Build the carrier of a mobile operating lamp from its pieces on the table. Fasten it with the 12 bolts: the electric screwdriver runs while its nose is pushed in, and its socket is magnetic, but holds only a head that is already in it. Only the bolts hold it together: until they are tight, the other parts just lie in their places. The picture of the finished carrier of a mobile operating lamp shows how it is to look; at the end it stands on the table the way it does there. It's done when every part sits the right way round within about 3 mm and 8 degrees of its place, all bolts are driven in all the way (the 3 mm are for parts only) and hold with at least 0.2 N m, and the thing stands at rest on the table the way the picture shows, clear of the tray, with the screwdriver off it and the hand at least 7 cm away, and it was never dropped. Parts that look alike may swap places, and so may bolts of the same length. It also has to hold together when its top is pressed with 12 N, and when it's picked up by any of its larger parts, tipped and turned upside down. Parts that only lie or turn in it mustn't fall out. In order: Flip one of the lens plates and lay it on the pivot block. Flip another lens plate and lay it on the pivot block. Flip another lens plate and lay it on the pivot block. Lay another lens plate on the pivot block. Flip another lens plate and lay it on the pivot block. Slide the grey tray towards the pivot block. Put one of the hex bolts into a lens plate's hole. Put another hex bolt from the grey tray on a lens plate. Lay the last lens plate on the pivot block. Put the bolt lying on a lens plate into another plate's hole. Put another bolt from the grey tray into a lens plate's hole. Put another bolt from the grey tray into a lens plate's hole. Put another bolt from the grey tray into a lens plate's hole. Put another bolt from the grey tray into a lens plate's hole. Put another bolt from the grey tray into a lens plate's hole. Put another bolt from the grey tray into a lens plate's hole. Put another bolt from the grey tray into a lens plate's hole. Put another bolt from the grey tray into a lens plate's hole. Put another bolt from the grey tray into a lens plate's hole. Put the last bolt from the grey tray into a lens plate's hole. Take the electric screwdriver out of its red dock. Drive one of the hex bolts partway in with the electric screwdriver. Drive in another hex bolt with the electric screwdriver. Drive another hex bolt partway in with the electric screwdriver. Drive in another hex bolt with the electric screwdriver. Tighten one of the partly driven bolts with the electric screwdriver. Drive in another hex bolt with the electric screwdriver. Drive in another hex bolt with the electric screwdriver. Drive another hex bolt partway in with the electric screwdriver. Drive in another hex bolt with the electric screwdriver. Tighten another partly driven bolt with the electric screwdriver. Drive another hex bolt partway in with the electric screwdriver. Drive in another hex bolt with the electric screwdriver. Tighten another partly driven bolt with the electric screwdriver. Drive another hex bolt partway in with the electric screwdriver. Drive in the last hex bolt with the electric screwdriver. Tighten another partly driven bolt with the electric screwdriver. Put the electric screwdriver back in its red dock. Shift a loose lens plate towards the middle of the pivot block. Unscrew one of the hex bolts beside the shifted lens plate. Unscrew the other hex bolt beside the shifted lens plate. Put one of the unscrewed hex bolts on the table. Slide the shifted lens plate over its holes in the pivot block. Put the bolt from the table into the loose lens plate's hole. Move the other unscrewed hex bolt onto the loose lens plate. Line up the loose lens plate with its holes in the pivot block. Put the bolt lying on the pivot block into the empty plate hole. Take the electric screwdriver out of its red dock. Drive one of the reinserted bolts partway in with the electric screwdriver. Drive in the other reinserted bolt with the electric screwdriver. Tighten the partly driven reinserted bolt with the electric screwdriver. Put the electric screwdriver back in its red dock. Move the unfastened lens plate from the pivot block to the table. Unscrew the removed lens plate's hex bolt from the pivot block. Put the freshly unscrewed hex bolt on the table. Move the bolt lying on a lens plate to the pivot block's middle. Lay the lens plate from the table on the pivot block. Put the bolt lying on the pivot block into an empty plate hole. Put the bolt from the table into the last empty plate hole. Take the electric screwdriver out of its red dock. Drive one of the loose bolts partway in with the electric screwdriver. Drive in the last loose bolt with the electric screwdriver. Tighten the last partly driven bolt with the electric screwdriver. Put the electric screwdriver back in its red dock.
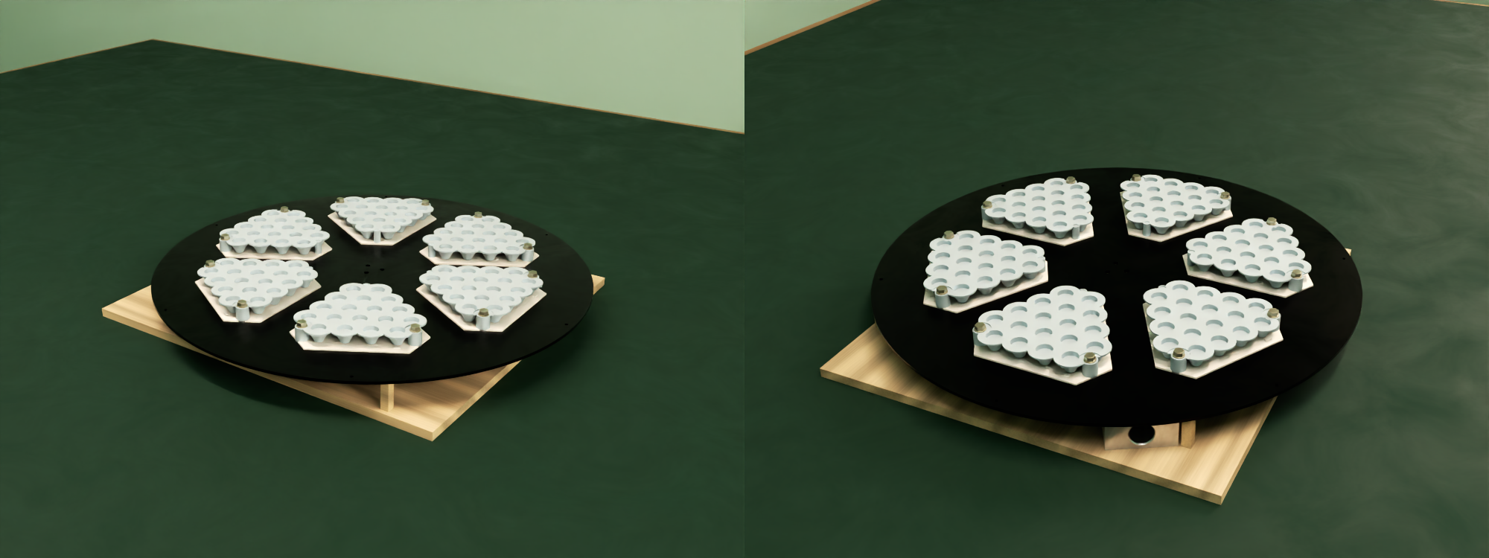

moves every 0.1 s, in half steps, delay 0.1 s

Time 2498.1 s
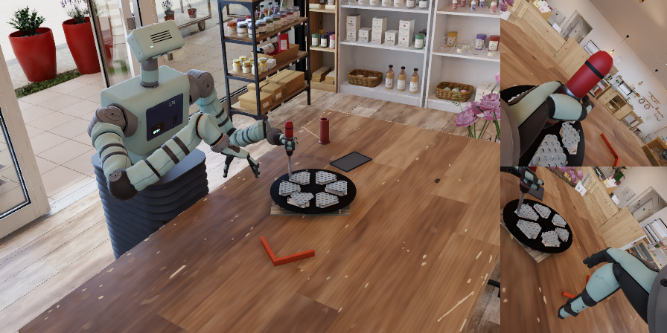C529 R478700599502600500600498495081t513489603i518587605m503589605e394687569 L521711655486501401401492514000t529447586i517470558m505470557e462741753

L500502500
hold
L500498500499500501500
L500492500
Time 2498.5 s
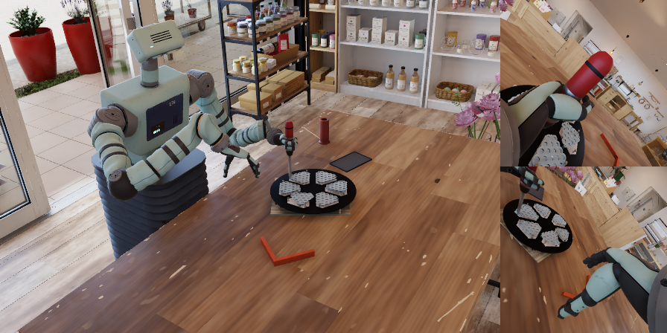C529 R478700599502600500600498495081t513489603i518587605m503589605e394687569 L521711655486501401401491513000t529447586i517470558m505470557e462741753

L500490500
L499488501
L497484503499500499500
L497484503
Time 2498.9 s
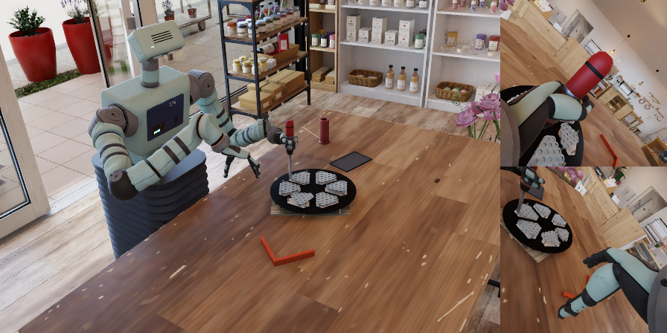C529 R479700599502600500600498496081t513489603i518587605m503589605e394686569 L521709655487500401401491513000t529447586i516470558m504470557e463741752

L496486501i502492489
L496488501
hold
L499496501
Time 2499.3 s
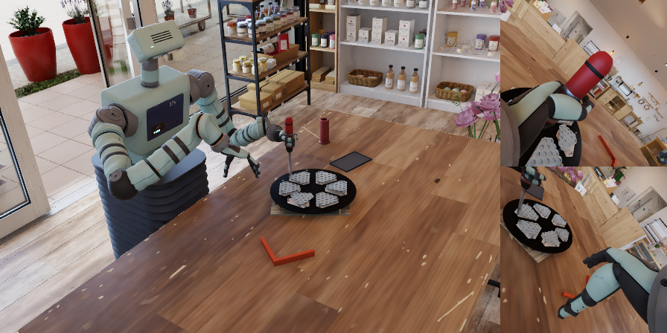C529 R478700599502600500600498495081t513489603i518587605m503589605e394686569 L521707655486500401401491513000t529447586i517470558m504470557e463741752

hold
hold
Lm500492491
Li501492489
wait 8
L499492501
L501490501
L514488506501496501500
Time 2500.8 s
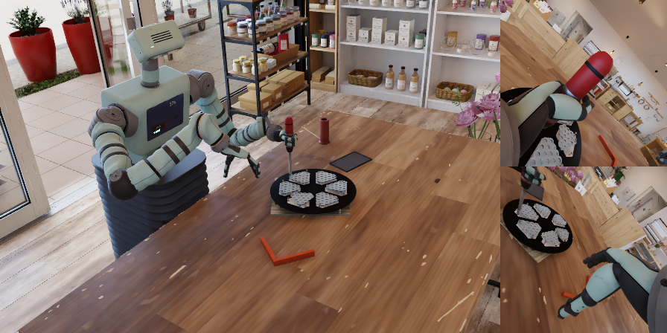C529 R478700599502600500600498495081t513489603i518587605m503589605e394686569 L521707655486500401401491514000t529447586i517470558m504470557e464741752

L530488510501490501500
L545488515501486499500m501492491
L556488518501482499500
L555490519500482500500
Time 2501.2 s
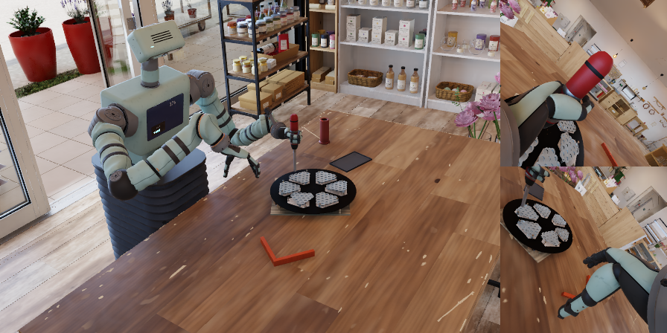C529 R478700599502600500600498495081t513489603i518587605m503589605e394686569 L530705658494500400401491506000t529447586i517470558m505470557e466741749

L545492517500486500500
L527496513501490499500
L511498506m500492491
hold
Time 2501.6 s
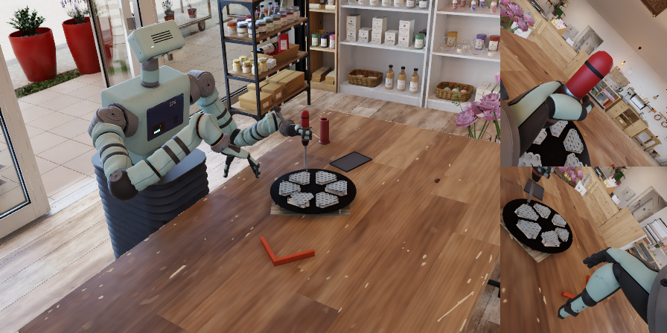C529 R478700599502600500600498496081t513489603i518587605m503589605e394686569 L539705661503500400400491497000t529447586i517470558m505470557e467741747

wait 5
Li501492488
hold
hold
Lm500492491
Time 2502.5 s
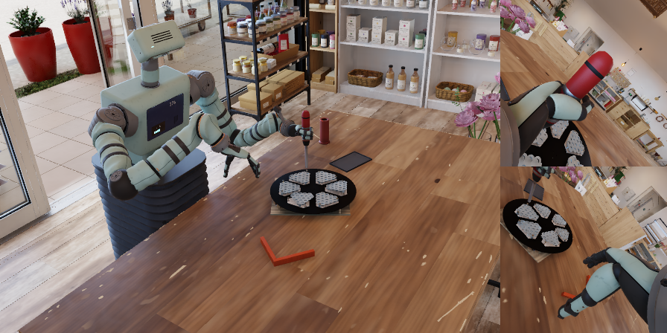C529 R478700599502600500600498495081t513489603i518587605m503589605e394686569 L539705661504500400400491496000t529447586i517470558m505470557e467741747

hold
hold
hold
Li501492489
hold
hold
hold
hold
hold
hold
Li502492489
hold
hold
hold
hold
hold
Li501492489
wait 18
Lm500492492
L499498501
L499500501
L499502501
L500504503
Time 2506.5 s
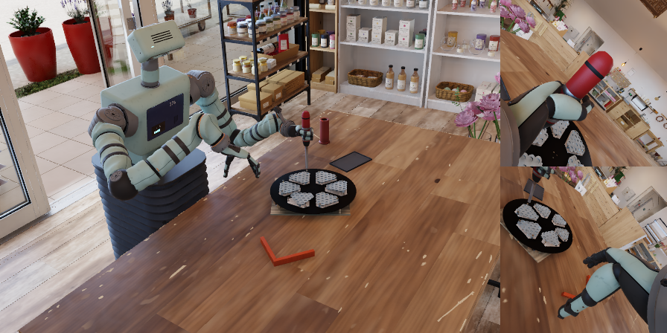C529 R478700599502600500600498495081t513489603i518587605m503589605e394686569 L539706661504500400400491496000t529447586i517470558m504470557e467741747

L499504504
L499506504i501492490
L500504503
L499502501
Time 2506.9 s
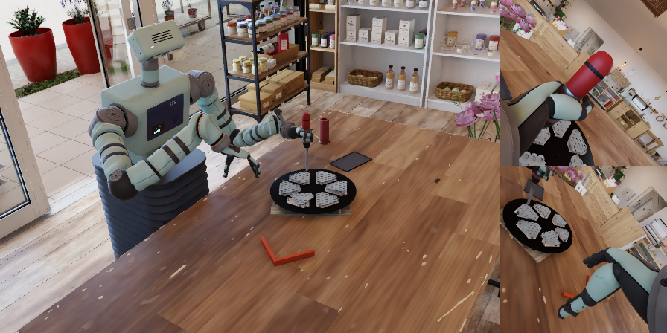C529 R478700599502600500600498496081t513489603i518587605m503589605e394687569 L539708661504500400400491496000t529447586i516470558m504470557e466741748

L499502501
L499502501
L497496500
hold
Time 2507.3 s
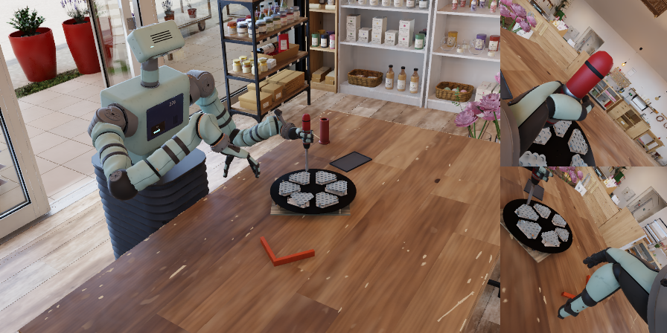C529 R478700599502600500600498495081t513489603i518587605m503589605e394687569 L539708661504501400400491496000t529447586i516470558m504470557e466741748

hold
hold
Lm501492491
hold
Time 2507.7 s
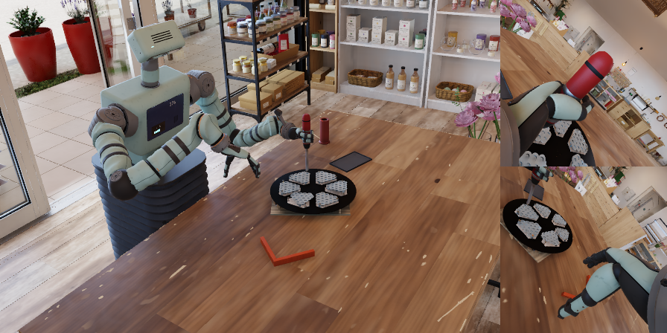C529 R478700599502600500600498496081t513489603i518587605m503589605e394687569 L539708661504501400400491496000t529447586i516470558m505470557e466741748

L499496501
Li502492489
Lm500492491
hold
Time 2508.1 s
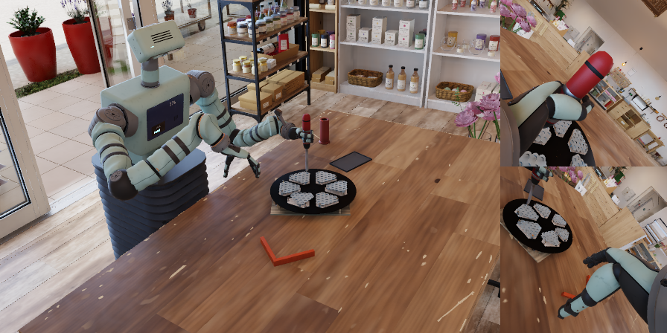C529 R478700599502600500600498495081t513489603i518587605m503589605e394687569 L539708661504500400400491496000t529447586i517470558m505470557e466741748

hold
Li501492489
hold
hold
